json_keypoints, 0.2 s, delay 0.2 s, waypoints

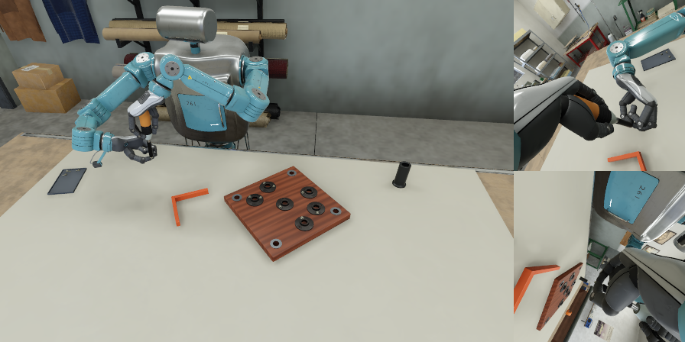R 579 -34 924, 32 87 -37, -94 35 0, 0, tips 18 40 105, 19 54 107, 6 45 65. L 587 -27 1034, 2 -7 -100, -70 71 -7, 21, tips 15 -22 124, 24 -61 126, 6 -57 126. Base. Camera 1351 481 1550, -76 -16 -63, -18 98 -3
{"right": {"points": [540.0, -138.4, 968.6, 588.2, -37.6, 923.8, 569.5, -30.6, 923.8], "thumb": [18.5, 40.2, 105.4], "index": [19.3, 54.2, 107.1], "middle": [6.0, 44.7, 64.8]}, "left": {"points": [584.3, -18.5, 1153.4, 572.8, -12.3, 1032.4, 601.7, -41.8, 1035.2], "thumb": [15.2, -22.4, 124.4], "index": [24.1, -60.6, 126.0], "middle": [6.1, -56.9, 125.5]}, "base": [0.0, 0.0, 0.000]}

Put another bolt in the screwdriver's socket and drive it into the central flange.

{"right": {"points": [539.5, -138.2, 969.5, 588.7, -37.9, 924.5, 569.3, -30.5, 924.4], "thumb": [18.4, 41.3, 104.3], "index": [19.9, 51.6, 106.5], "middle": [6.0, 44.8, 65.2]}, "left": {"points": [584.0, -19.2, 1152.8, 577.5, -18.0, 1032.2, 596.3, -37.1, 1034.0], "thumb": [16.8, -34.2, 122.3], "index": [22.7, -54.2, 123.5], "middle": [5.7, -52.9, 123.2]}, "base": [0.0, 0.3, 0.000]}
